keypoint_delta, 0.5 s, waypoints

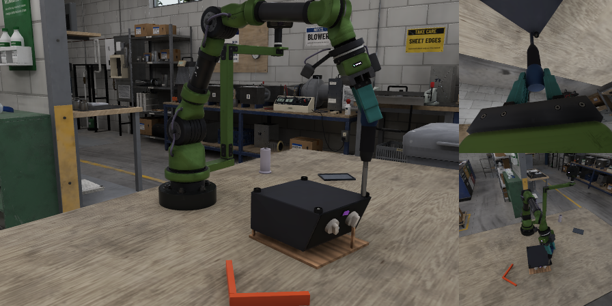R 291 86 827, 39 92 -6, 12 1 99, 34. Camera 378, 0 20 98, 100 0 0

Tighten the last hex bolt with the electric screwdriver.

R503500504503500534496499468
